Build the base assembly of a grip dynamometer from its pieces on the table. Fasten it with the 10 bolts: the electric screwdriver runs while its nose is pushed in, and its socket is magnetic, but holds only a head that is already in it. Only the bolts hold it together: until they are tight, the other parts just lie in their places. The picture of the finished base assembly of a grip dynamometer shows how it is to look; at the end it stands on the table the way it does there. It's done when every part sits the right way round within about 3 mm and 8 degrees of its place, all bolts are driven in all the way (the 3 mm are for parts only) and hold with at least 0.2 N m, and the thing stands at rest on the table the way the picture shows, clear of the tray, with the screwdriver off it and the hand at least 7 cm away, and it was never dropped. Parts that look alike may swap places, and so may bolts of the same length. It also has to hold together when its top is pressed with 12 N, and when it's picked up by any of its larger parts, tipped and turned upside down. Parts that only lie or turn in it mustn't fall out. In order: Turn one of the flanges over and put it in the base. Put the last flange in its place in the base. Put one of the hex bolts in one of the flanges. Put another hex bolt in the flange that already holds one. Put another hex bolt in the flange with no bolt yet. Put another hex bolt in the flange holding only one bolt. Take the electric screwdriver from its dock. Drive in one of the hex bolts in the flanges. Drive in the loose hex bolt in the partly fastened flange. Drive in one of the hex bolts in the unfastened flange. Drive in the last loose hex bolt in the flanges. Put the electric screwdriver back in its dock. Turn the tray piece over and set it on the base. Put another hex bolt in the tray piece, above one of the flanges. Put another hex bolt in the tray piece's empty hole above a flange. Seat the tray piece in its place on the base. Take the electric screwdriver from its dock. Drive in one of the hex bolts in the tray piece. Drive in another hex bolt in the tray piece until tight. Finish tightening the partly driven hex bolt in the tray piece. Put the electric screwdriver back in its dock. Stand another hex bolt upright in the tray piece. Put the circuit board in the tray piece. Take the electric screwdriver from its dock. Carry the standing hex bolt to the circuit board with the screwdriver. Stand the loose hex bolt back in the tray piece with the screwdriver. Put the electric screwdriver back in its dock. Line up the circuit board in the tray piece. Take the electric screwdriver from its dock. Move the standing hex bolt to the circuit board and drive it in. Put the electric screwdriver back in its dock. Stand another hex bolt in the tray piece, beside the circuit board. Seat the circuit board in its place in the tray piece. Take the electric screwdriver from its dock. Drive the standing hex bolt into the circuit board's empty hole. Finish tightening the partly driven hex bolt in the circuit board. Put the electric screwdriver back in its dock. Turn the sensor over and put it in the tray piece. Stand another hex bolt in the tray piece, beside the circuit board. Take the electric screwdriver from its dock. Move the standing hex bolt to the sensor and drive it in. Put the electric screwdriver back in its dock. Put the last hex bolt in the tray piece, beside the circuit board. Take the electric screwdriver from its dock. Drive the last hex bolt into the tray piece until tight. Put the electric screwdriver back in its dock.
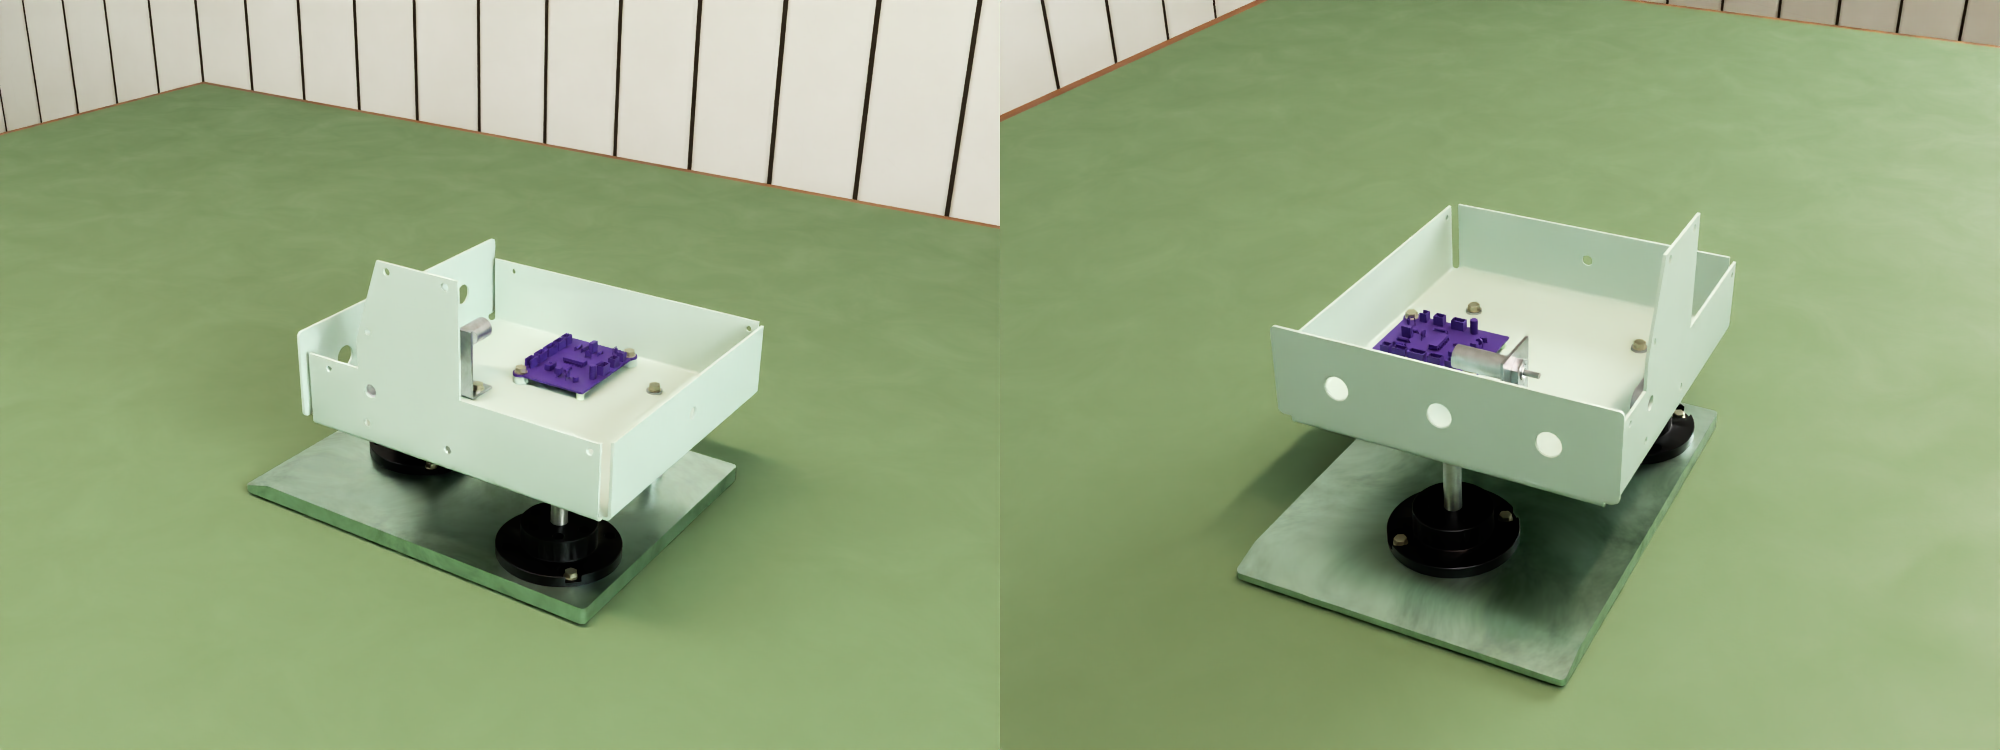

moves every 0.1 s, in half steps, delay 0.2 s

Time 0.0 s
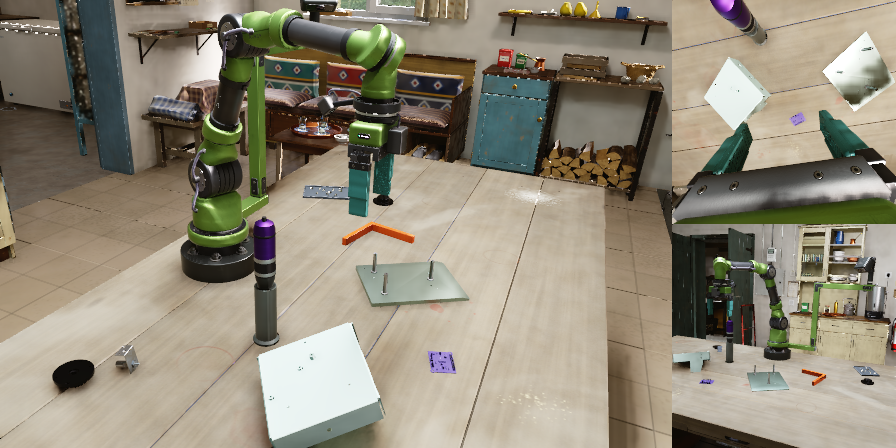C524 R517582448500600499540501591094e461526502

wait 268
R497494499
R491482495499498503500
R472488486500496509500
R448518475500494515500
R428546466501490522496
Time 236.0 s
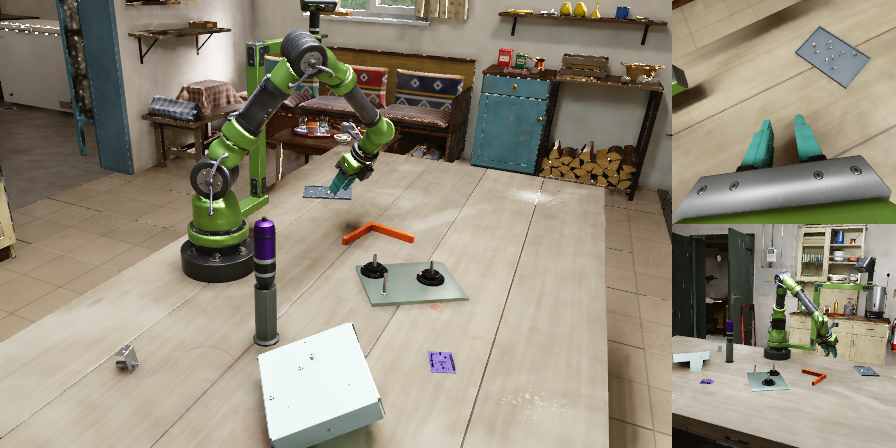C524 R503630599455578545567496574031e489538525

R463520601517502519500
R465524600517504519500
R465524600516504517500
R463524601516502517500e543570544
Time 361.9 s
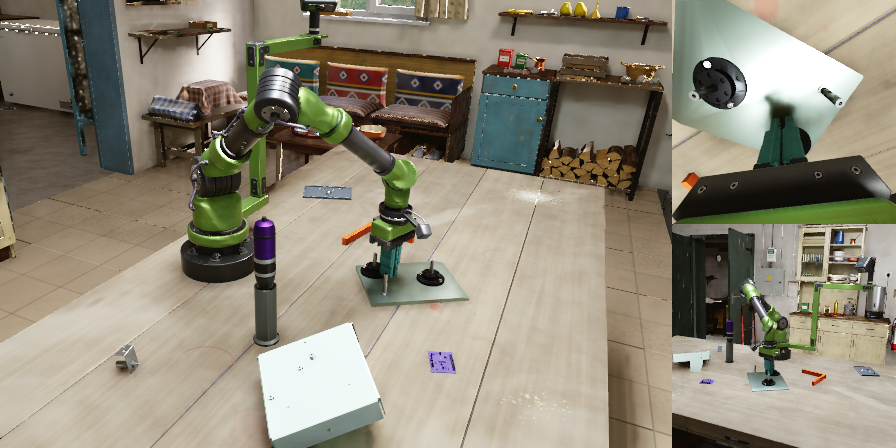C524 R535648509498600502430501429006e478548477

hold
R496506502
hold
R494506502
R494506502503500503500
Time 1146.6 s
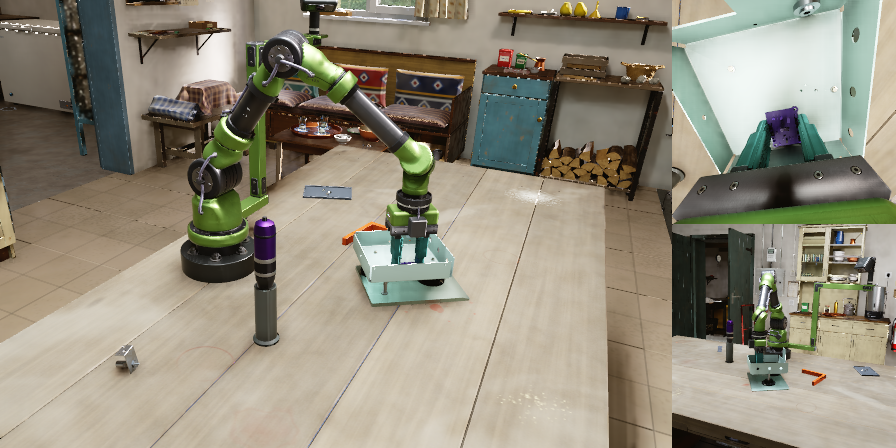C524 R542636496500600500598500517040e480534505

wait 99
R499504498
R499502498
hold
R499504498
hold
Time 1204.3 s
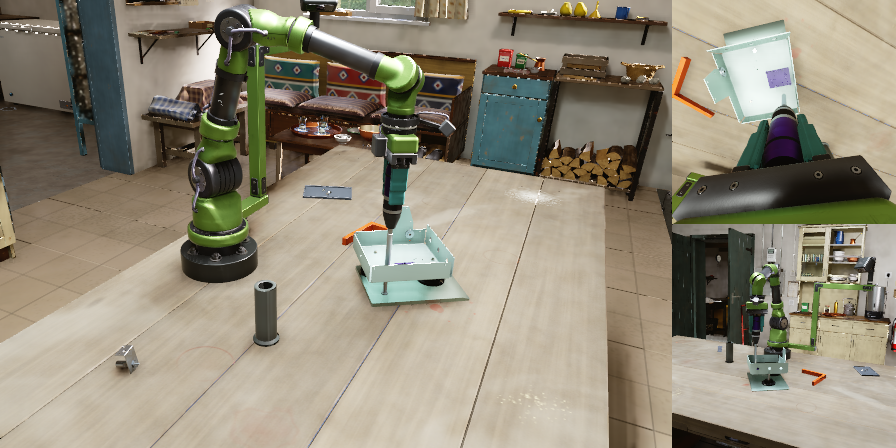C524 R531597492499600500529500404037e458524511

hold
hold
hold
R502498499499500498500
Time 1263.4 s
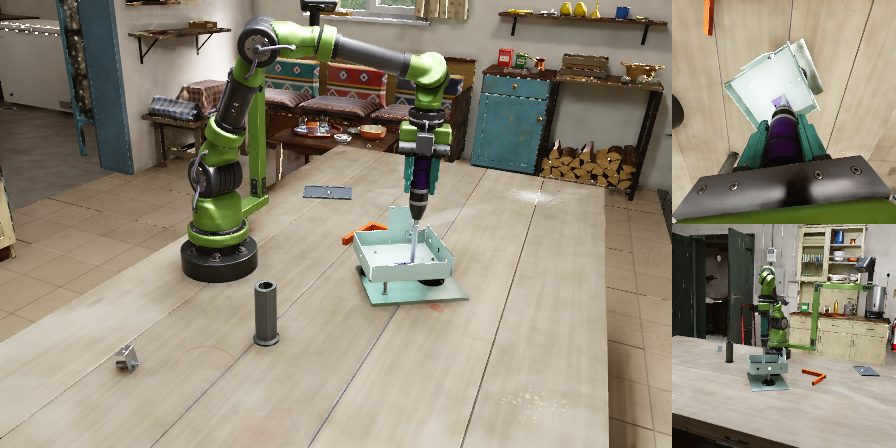C524 R546597502501600499599499486037e468528503

hold
hold
hold
hold
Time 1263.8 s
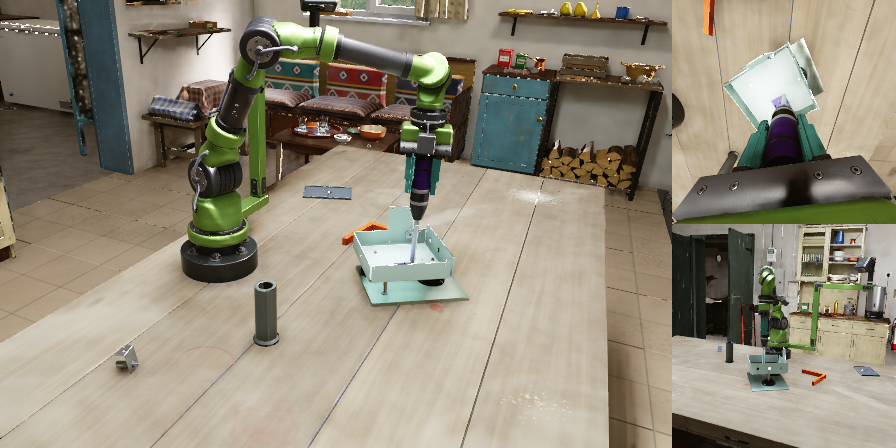C524 R546597502500600499599500486037e469529503

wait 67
R500504500
R500506500
R500506500
R502506499
R502506499
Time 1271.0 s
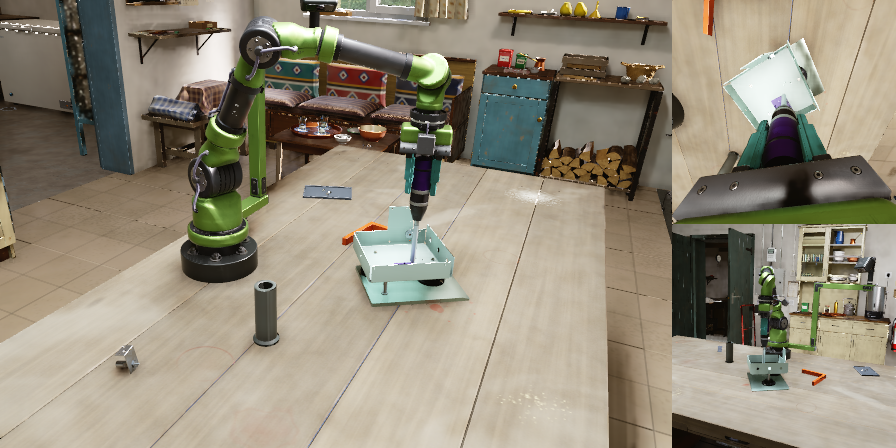C524 R546597502500600499599500486037e469529503

hold
hold
hold
hold
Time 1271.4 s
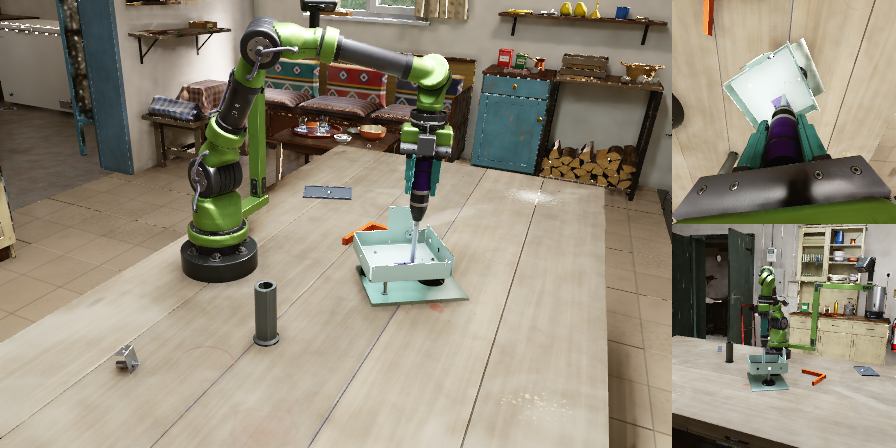C524 R546597502500600499599500486037e469529503

hold
hold
hold
R500504500
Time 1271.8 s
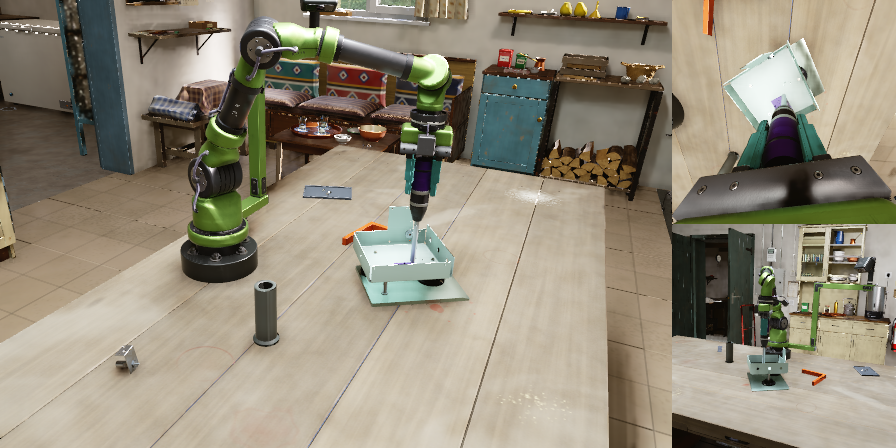C524 R546597502500600499599500486037e469529503

hold
hold
hold
hold
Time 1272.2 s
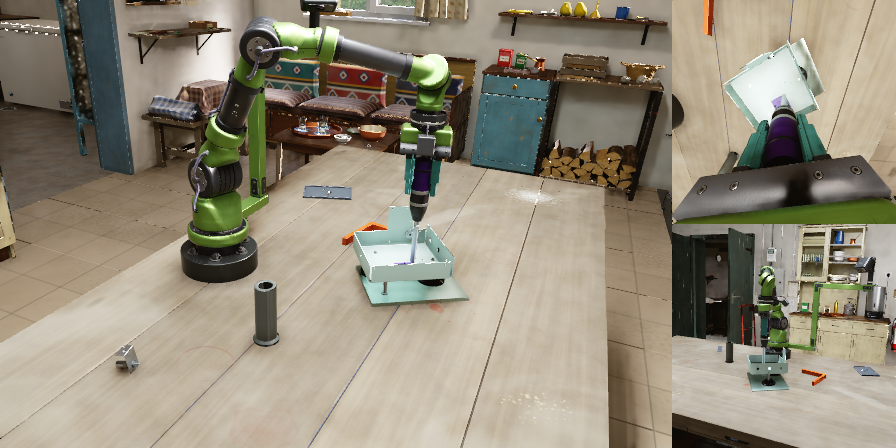C524 R546597502500600499599500486037e469529503

hold
hold
hold
hold
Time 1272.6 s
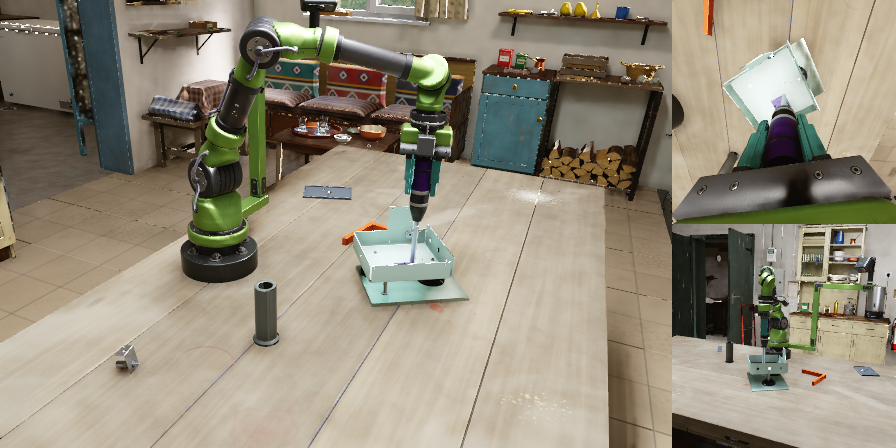C524 R546597502500600499599500486037e469529503

hold
R500500500
R500496500
R500494500
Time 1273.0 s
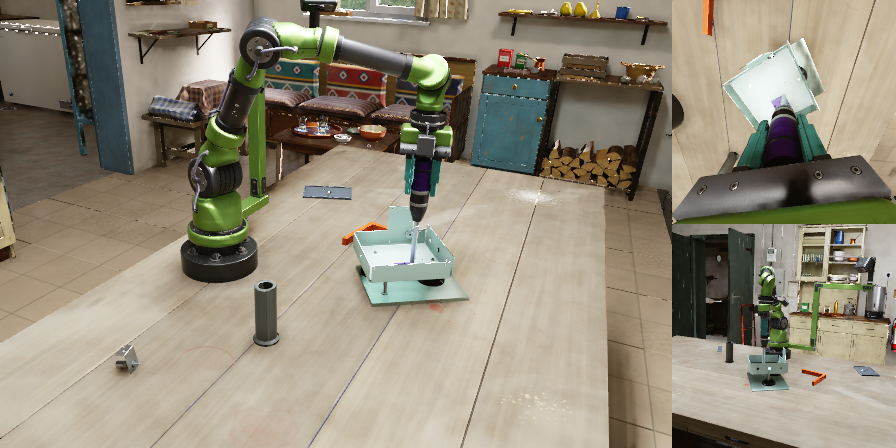C524 R546597502500600499599500486037e469529503

hold
hold
hold
hold
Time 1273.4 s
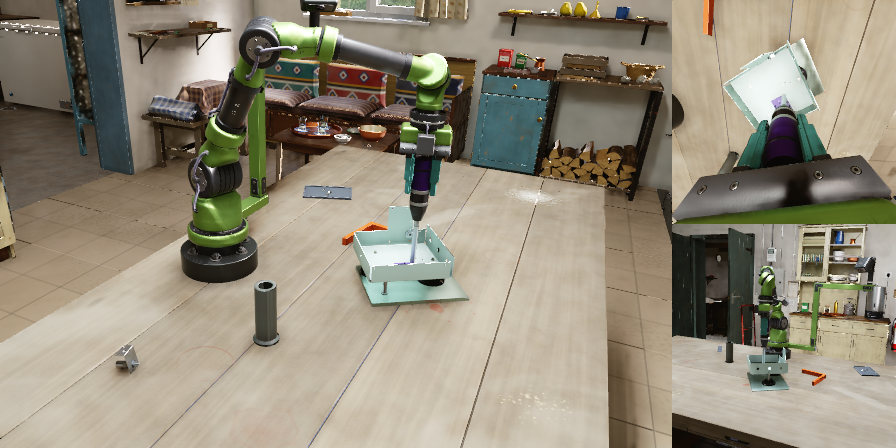C524 R546597502500600499599500486037e469529503

hold
hold
hold
hold
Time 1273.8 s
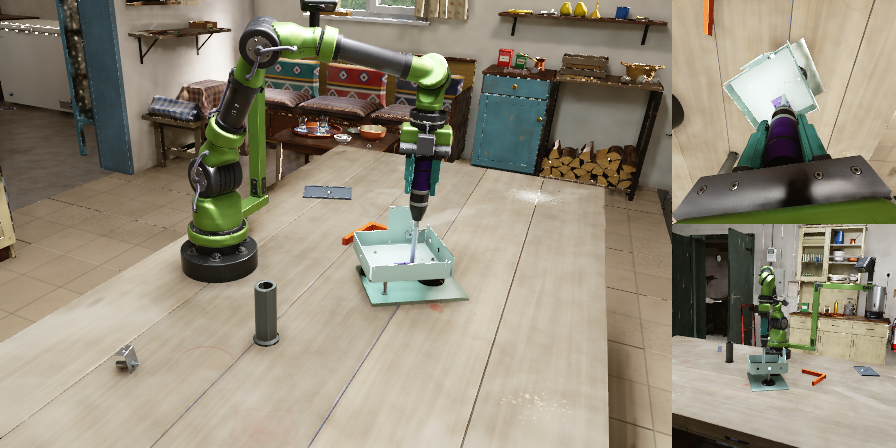C524 R546597502500600499599500486037e469529503

hold
hold
hold
hold
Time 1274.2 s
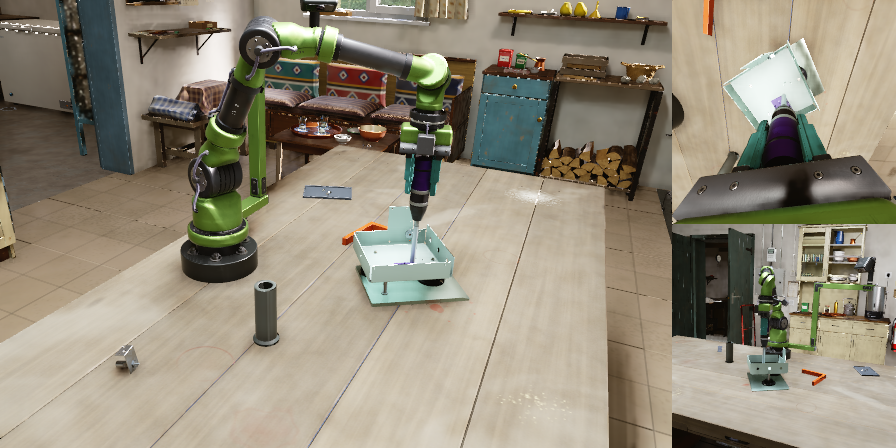C524 R546597502500600499599500486037e469529503

hold
hold
hold
hold
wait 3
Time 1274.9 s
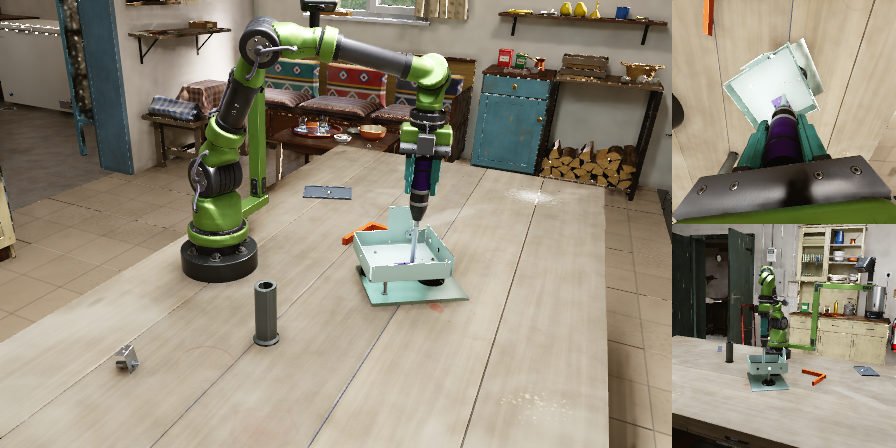C524 R546597502500600499599500486037e469529503

hold
hold
hold
hold
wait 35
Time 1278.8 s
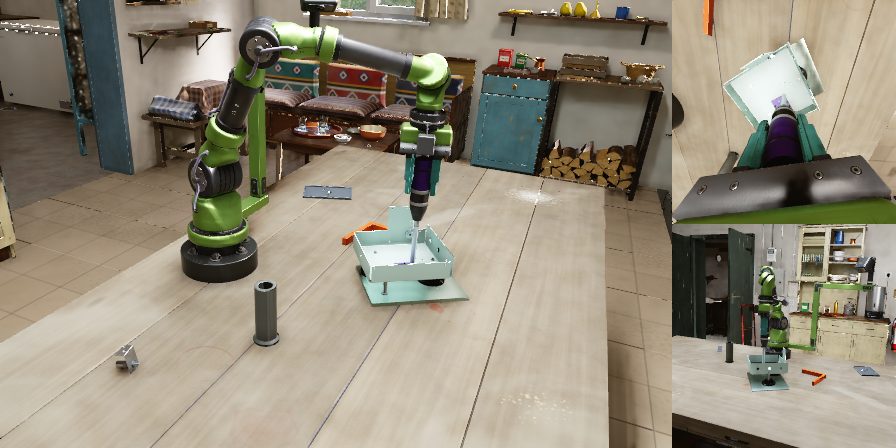C524 R546597502500600499599500486037e469529503

hold
hold
hold
hold
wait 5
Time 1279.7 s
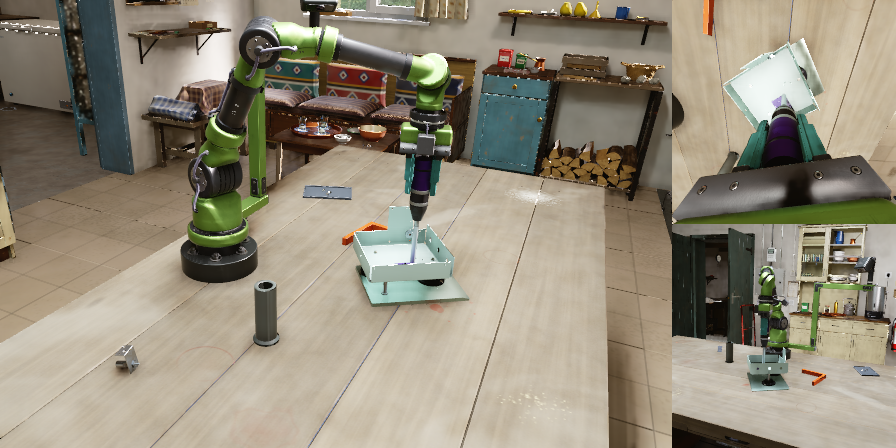C524 R546597502500600499599500486037e469529503

hold
hold
hold
hold
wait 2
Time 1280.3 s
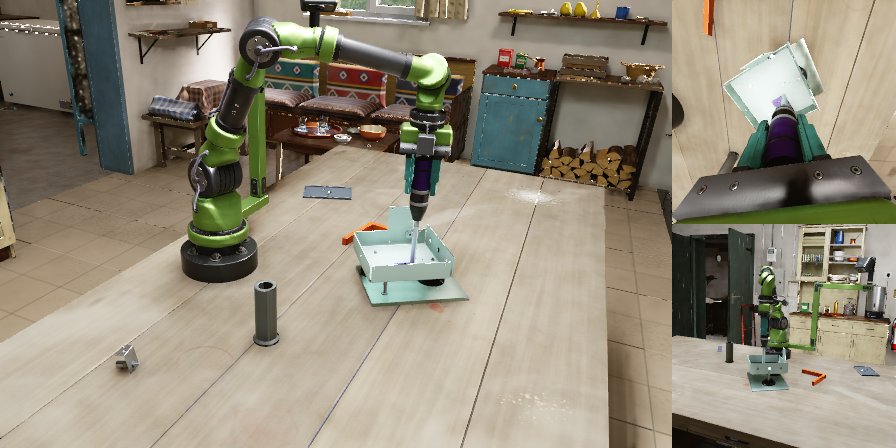C524 R546597502500600499599500486037e469529503

hold
hold
hold
hold
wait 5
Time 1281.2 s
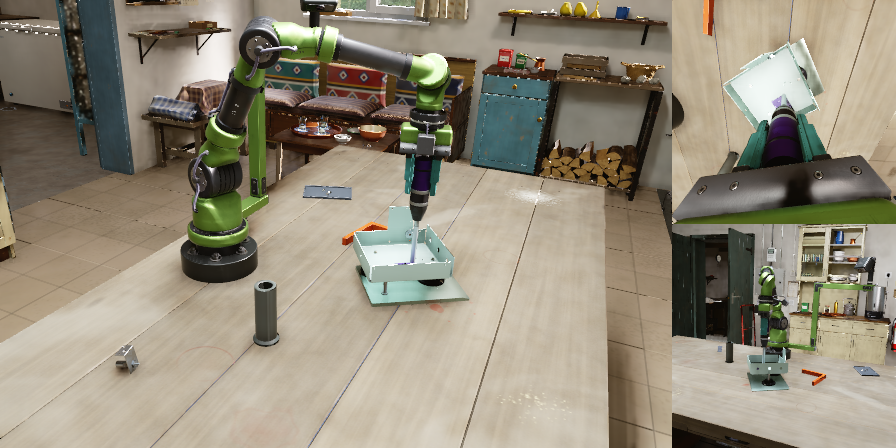C524 R546597502500600499599500486037e469529503

hold
hold
hold
hold
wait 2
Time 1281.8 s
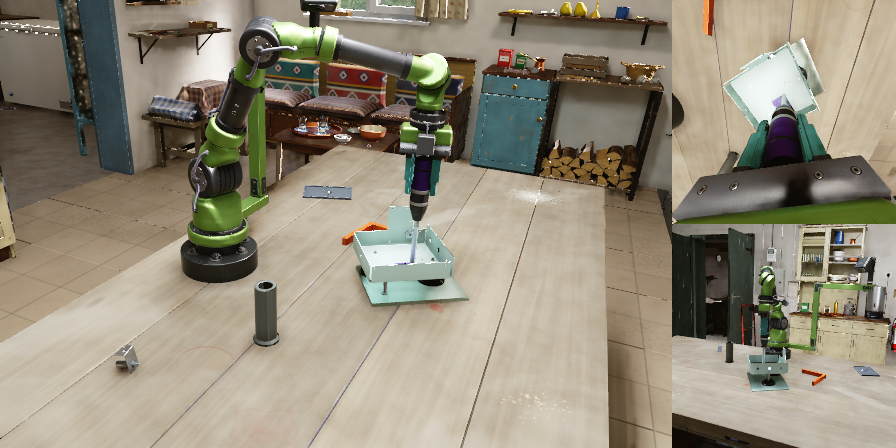C524 R546597502500600499599500486037e469529503

hold
hold
hold
hold
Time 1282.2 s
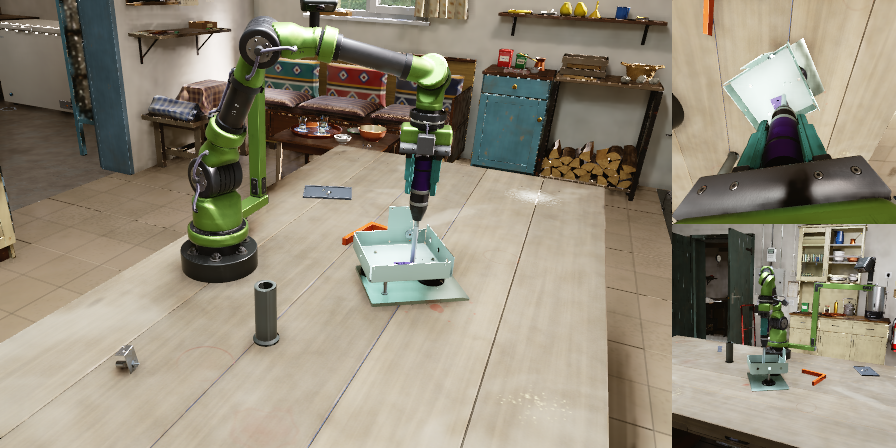C524 R546597502500600499599500486037e469529503

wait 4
R499488498
R499468498
R488454488493498503500
R464458461481494511500
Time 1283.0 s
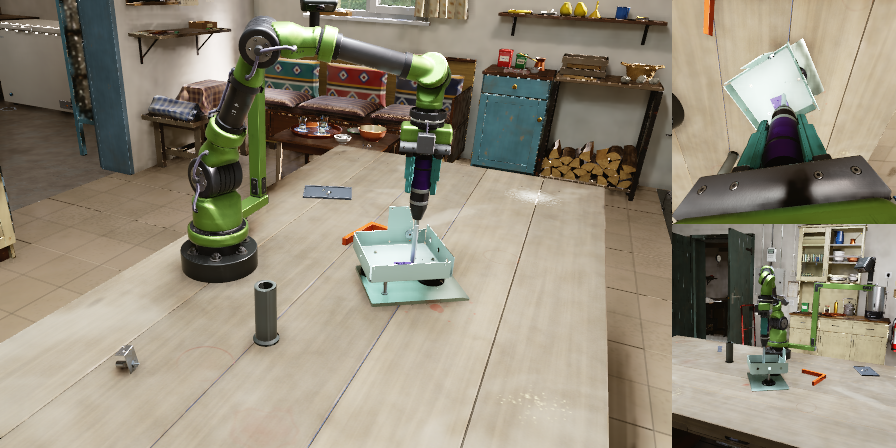C524 R546594502500600499599500486037e468528503

R441466434470492517500
R426474421466490521500
R419478418465490524500
R415480419471490523500
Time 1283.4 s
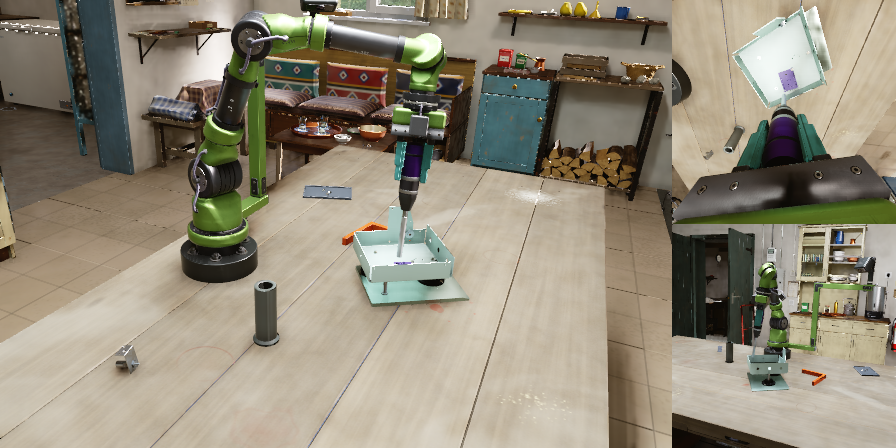C524 R535587490490598480599508491037e463526508

R414480422483490521500
R410480428495490519500
R408480433502490519500
R407480440507490517500
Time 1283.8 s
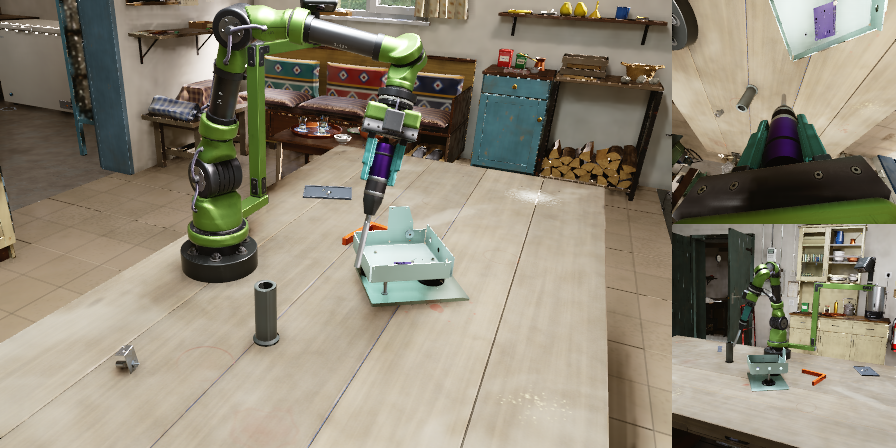C524 R515582472477591466597523497037e455523513

R406480445513490510500
R406482449520490502500
R405482456525490493500
R406482464531488480500
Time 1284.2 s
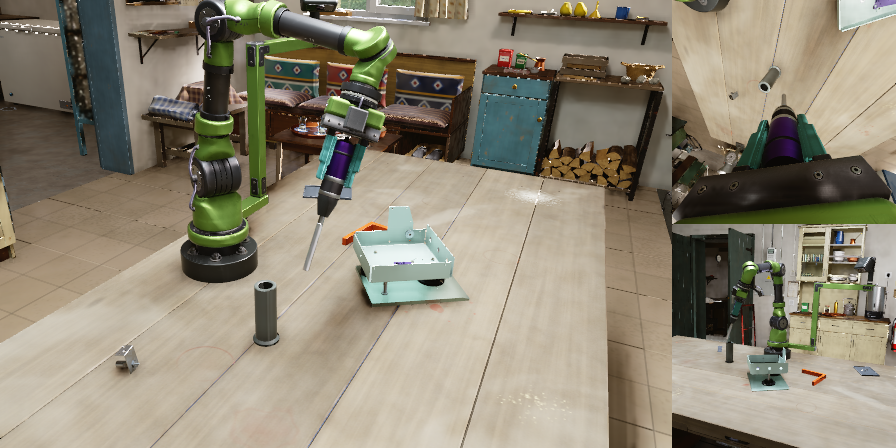C524 R497579462474593473596528506037e446521519

R413486470533488470500
R427494473530488469500
R445506478523490477500
R469520489512494488500
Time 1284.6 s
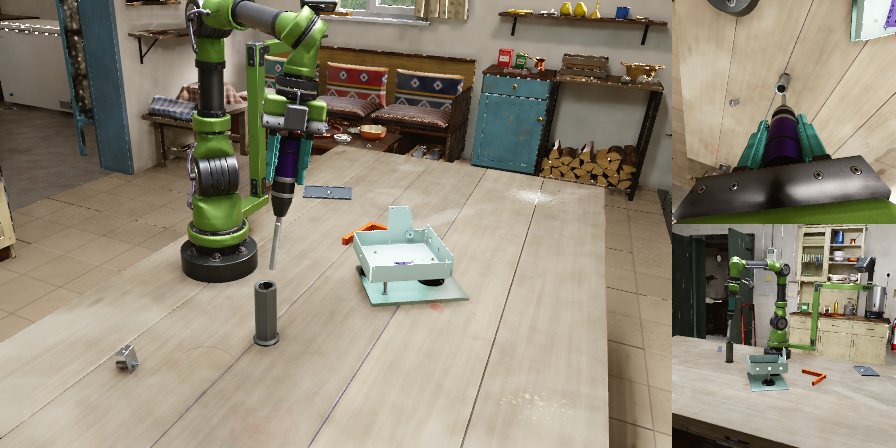C524 R479577455493600494598507518037e441521524

R490526498
hold
R500502500
R500498500
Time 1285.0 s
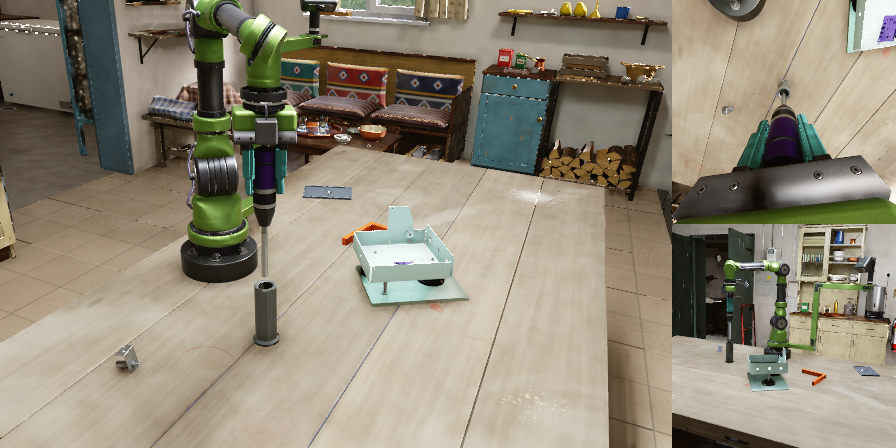C524 R475581454499600500598501521037e441521523

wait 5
R500510500
R498528501
R499550503
R501568502
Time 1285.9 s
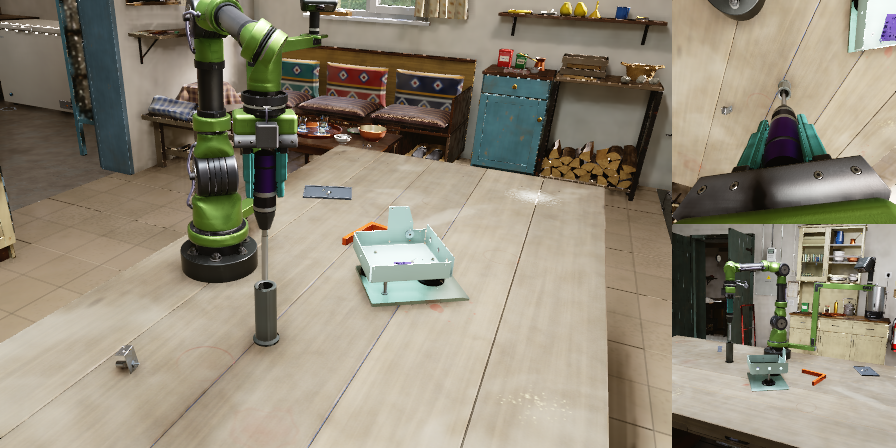C524 R475586454499600499598501521037e441521523

R501578502
R499582503
R498576501
R500562500
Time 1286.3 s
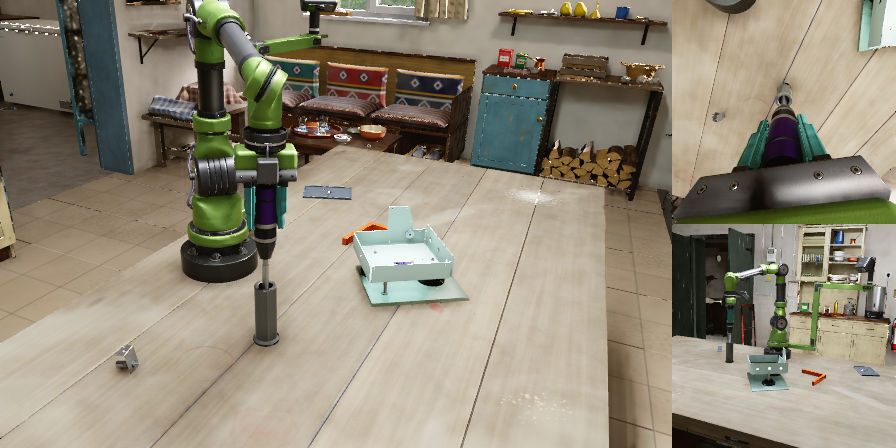C524 R475603454499600500598501521037e442521521

R500546500
R499530498
R499516498
hold
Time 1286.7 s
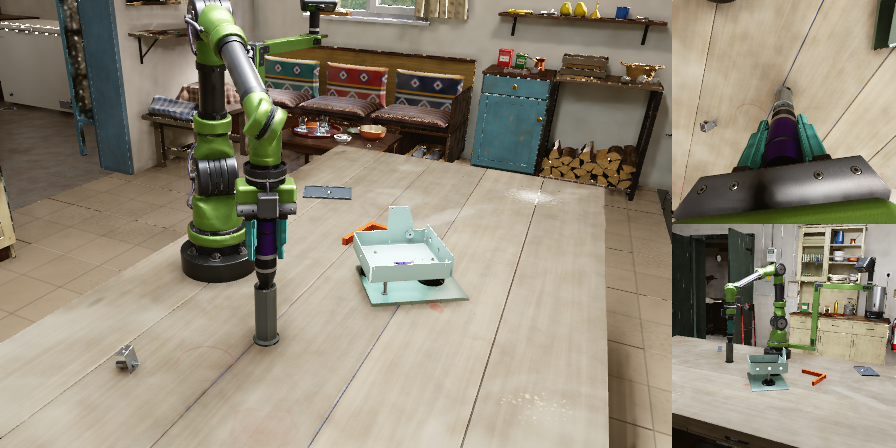C524 R475612454499600499598501521037e443521517

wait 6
R500504500500500500514
R500504500500500500513
hold
hold
hold
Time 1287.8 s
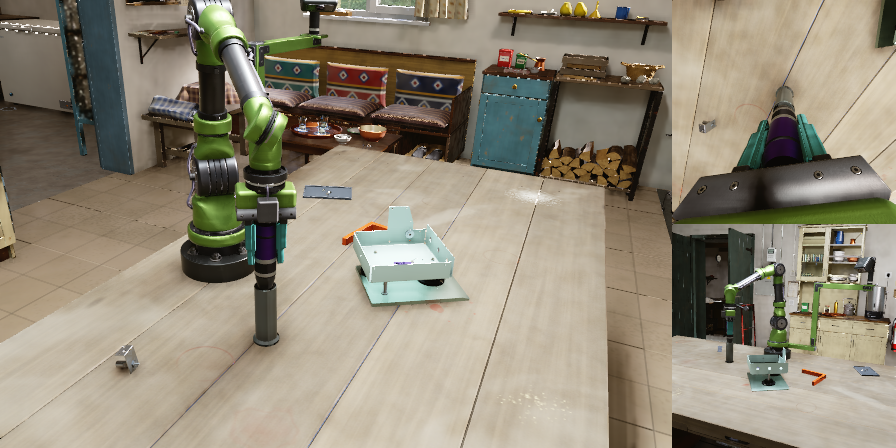C524 R475612454498600499598502521041e443521516

hold
R500494500500500500512
R500478500
R502460499
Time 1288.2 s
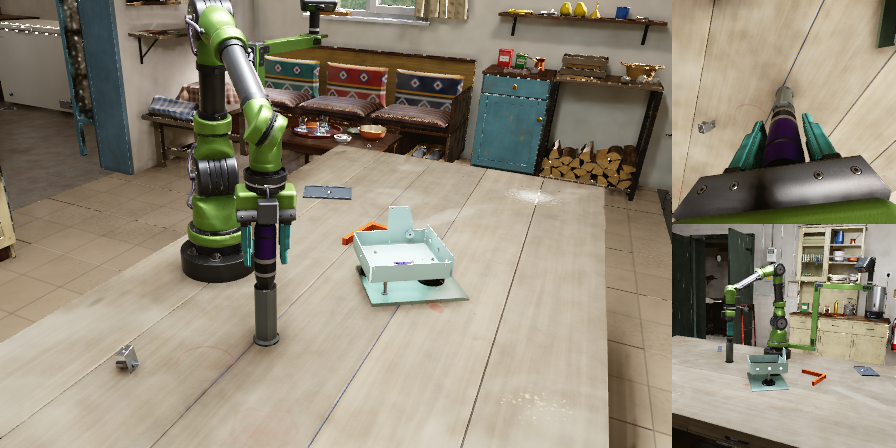C524 R475612454498600499598502521050e443521516

R500442500
R500434500
R500434500
R502444499
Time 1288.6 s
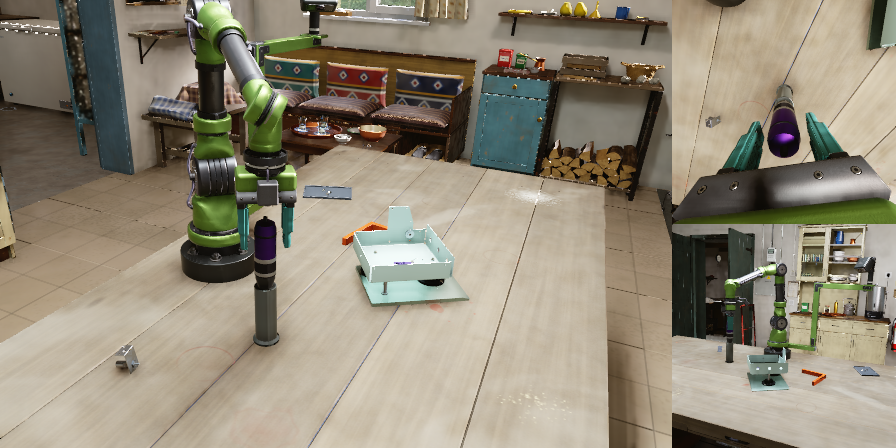C524 R475599454499600499598502521062e442521520

R502458499
R500472500
R500486500
hold
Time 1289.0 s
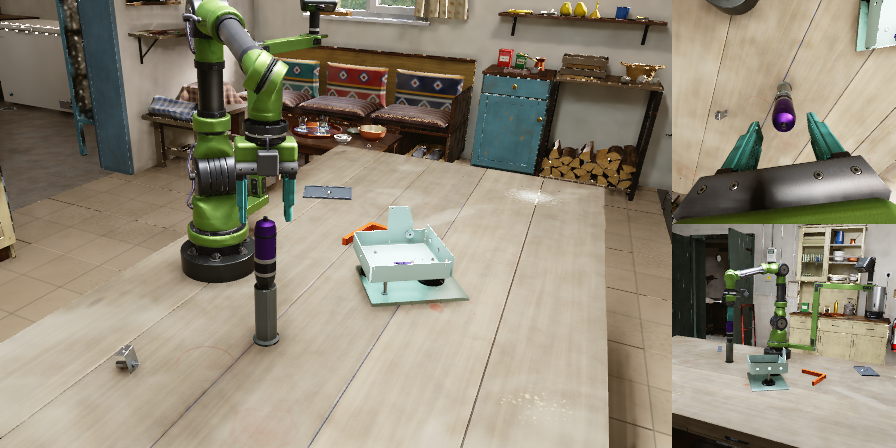C524 R475591454498600499598502521062e441521522

hold
hold
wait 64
R501498502499500498503
R504486509501496497500
